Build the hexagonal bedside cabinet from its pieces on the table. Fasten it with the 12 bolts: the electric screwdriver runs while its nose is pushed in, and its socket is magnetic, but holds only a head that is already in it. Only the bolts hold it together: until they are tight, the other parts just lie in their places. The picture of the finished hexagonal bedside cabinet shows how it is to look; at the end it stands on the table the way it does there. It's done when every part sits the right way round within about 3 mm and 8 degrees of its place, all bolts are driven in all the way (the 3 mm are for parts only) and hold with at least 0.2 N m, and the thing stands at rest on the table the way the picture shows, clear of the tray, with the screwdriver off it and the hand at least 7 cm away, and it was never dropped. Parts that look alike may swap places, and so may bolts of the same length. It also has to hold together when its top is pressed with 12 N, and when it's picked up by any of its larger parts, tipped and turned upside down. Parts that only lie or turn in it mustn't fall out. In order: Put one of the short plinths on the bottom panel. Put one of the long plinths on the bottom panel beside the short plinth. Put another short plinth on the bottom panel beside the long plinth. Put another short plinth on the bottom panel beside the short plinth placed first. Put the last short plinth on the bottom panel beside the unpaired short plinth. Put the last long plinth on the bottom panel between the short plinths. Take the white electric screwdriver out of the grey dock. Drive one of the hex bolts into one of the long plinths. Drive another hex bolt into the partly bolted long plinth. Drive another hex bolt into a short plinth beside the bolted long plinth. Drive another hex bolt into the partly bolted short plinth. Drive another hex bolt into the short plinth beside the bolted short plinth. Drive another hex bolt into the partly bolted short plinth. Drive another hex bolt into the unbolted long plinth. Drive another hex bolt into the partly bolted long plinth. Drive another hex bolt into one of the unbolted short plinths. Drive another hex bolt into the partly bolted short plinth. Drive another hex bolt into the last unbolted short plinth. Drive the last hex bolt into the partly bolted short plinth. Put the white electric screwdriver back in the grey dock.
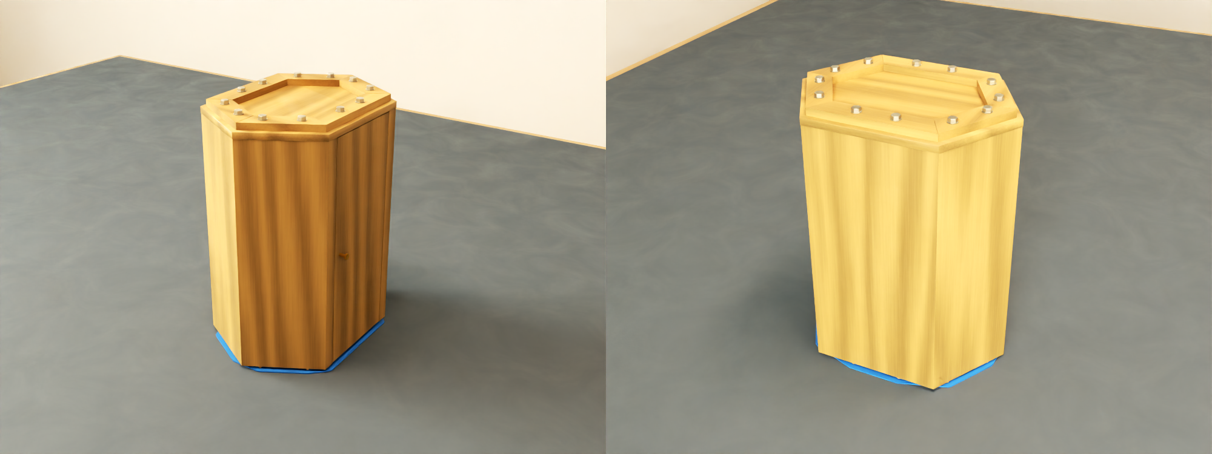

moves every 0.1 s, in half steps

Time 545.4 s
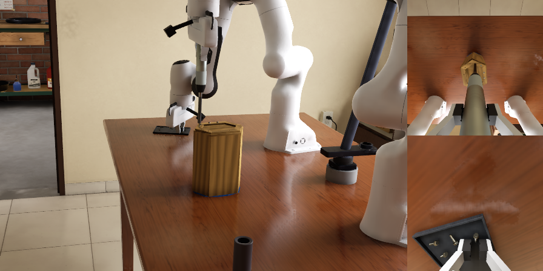C517 R480656768500600500461500408010e537510762 L499557620499600500475500597031e612495578

L498498502
L498502502
L500506500
L500504500
hold
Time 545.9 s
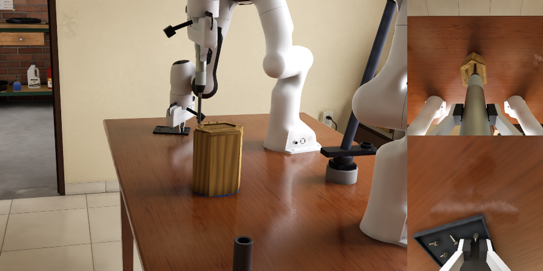C517 R480656768500600500461500408010e537510762 L499557620499600500475500597031e612495578

L500504500
hold
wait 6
L502498500
L502494498
hold
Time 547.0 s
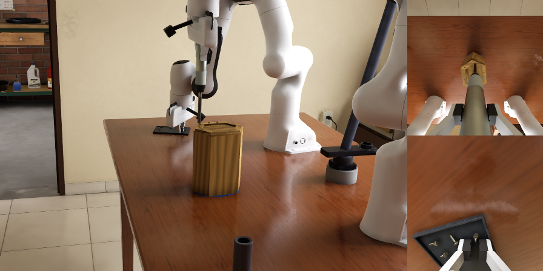C517 R480656768500600500461500408010e537510762 L499557620499600500475500597031e612495578

hold
hold
L502500498
L502504498
L500506500
hold
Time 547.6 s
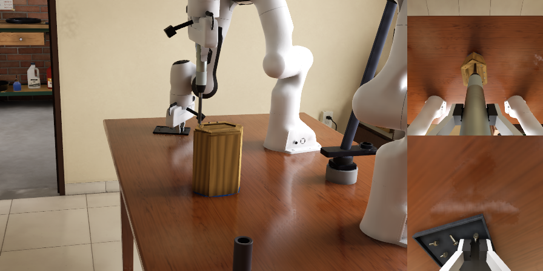C517 R480656768500600500461500408010e537510762 L499557619499600500475500597031e612495578

hold
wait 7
L500500500
L500496500
L500494502
hold
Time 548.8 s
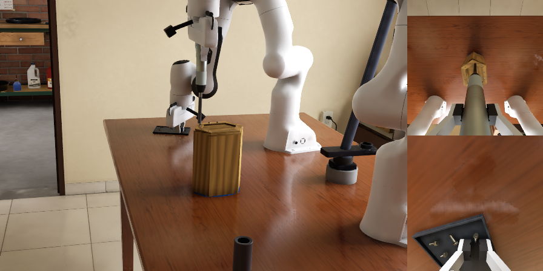C517 R480656768500600500461500408010e537510762 L499557620499600500475500597031e612495578

L498498504
Le498502504
L500502500
L500504500
L500506498
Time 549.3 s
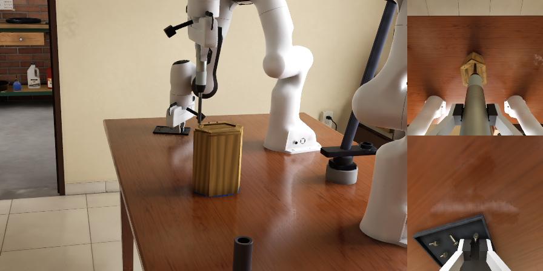C517 R480656768500600500461500408010e537510762 L499557620499600500475500597031e612495579

hold
hold
hold
hold
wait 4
L500502500
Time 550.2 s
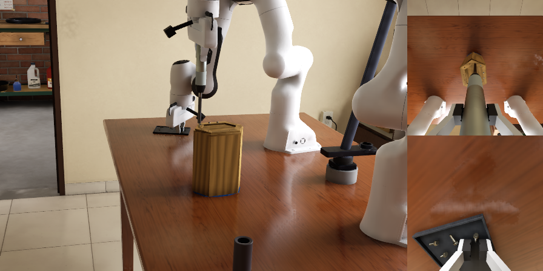C517 R480656768500600500461500408010e537510762 L499558620499600500475499597031e612495579

L500496500
L500492500
L500488500
L502488502
L502492502
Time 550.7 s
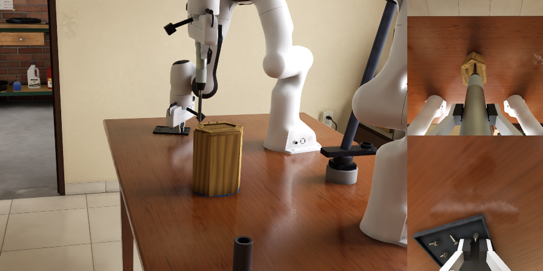C517 R480656768500600500461500408010e537510762 L499556620499600500475500597031e613495579

hold
hold
hold
hold
hold
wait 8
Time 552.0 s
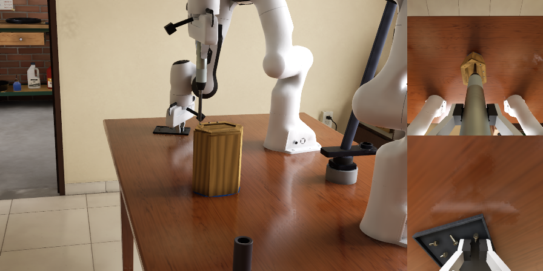C517 R480656768500600500461500408010e537510762 L500556620499600500475500597031e613495579

hold
hold
hold
hold
hold
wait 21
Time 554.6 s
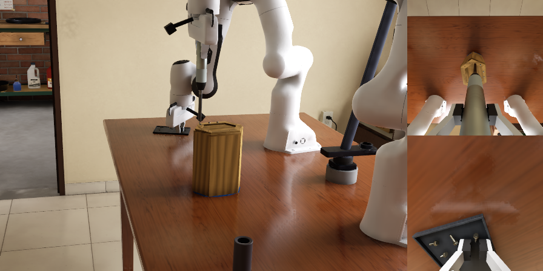C517 R480656768500600500461500408010e537510762 L500556620499600500475500597031e613495579

hold
hold
hold
hold
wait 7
L500498498
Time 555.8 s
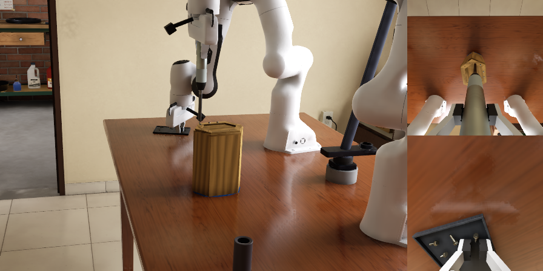C517 R480656768500600500461500408010e537510762 L500556620499600500475500597031e613495579

L500500496
L498502496
L498504498
L500504500
L500506502
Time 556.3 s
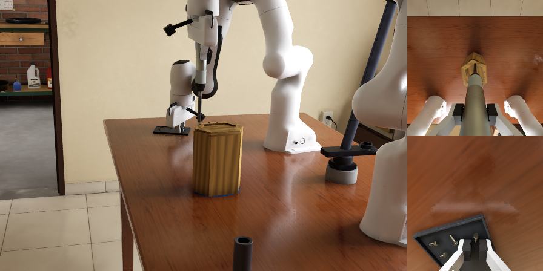C517 R480656768500600500461500408010e537510762 L499557619499600500475500597031e612495579

L500506502
L500506498
hold
hold
hold
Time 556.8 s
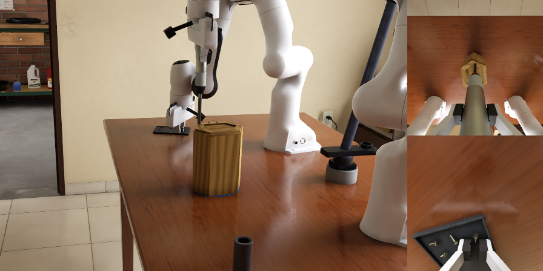C517 R480656768500600500461500408010e537510762 L499558620499600500475499597031e612495579

hold
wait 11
R500500500500500500497 L502500500
R500500500500500500507 L502504500
L500508500
R500500500500500500497 L500508500
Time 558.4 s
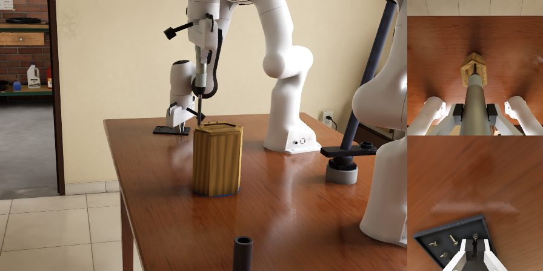C517 R480656768500600500461500408006e537510762 L499559620499600500475500597031e612495579

R500500500500500500497 L500506500
L500508500
L500510500
hold
hold
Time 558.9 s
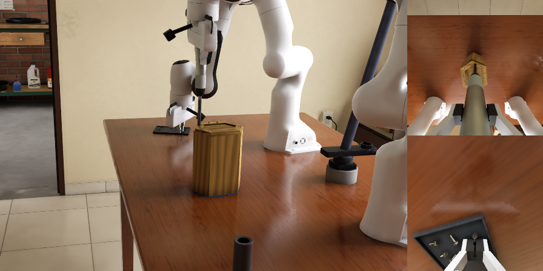C517 R480656768500600500461500408002e537510762 L499560620499600500475499597031e612495578

L502504500
hold
hold
R500496500 L500506500
R500490500 L502508500
